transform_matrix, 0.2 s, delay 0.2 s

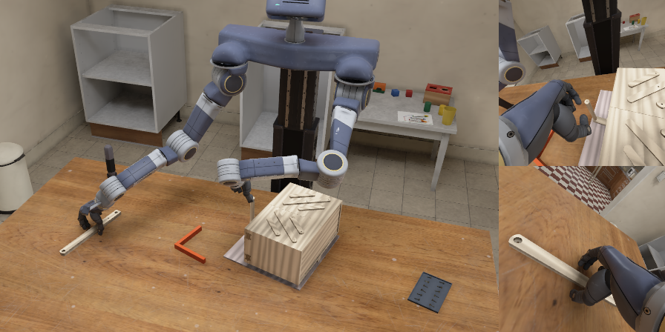R 421 -613 15, 0 0 -100, -27 -96 0, 53, tips 16 13 124, 24 81 125, 6 80 125, -10 40 66, -21 39 60. L 311 -62 203, -20 28 -94, 91 40 -7, 12, tips 17 -28 107, 17 -66 107, 7 -43 74, -10 -40 66, -21 -39 60. Base. Camera 1700 318 1230, -81 -23 -53, -28 96 2
right matrix: 0.963 -0.268 0.001 0.421 -0.268 -0.963 -0.005 -0.613 0.002 0.004 -1.000 0.015; gripper: 0.053; thumb: 0.016 0.013 0.124; index: 0.024 0.081 0.125; middle: 0.006 0.080 0.125; ring: -0.010 0.040 0.066; little: -0.021 0.039 0.060
left matrix: -0.355 0.914 -0.195 0.311 0.872 0.399 0.283 -0.062 0.336 -0.070 -0.939 0.203; gripper: 0.012; thumb: 0.017 -0.028 0.107; index: 0.017 -0.066 0.107; middle: 0.007 -0.043 0.074; ring: -0.010 -0.040 0.066; little: -0.021 -0.039 0.060
base: 0.000 0.000 0.000

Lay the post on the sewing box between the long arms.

right matrix: 0.964 -0.267 0.002 0.421 -0.267 -0.964 0.001 -0.612 0.001 -0.001 -1.000 0.016; gripper: 0.035; thumb: 0.015 0.024 0.124; index: 0.024 0.070 0.125; middle: 0.006 0.070 0.125
left matrix: -0.355 0.914 -0.196 0.311 0.872 0.400 0.283 -0.063 0.337 -0.070 -0.939 0.203; thumb: 0.017 -0.027 0.106; middle: 0.007 -0.044 0.073; ring: -0.010 -0.041 0.066; little: -0.022 -0.039 0.060
